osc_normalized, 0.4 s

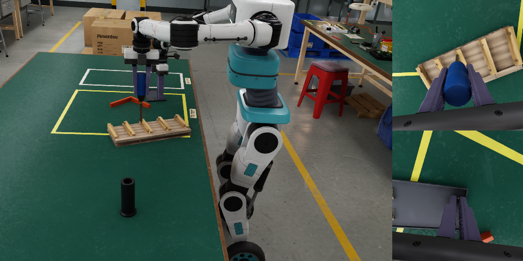R 433 -185 19, -4 13 -99, -30 94 14, 6. L 487 129 166, 0 0 -100, -99 -17 0, 35. Base. Camera 314 1519 724, -4 -89 -46, -100 0 7

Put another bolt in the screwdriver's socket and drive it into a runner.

[-0.001, 0.000, -0.004, 0.000, 0.000, 0.000, 1.00, 0.000, 0.000, 0.000, 0.000, 0.000, 0.000, 1.00, 0.000, 0.000, 0.000]
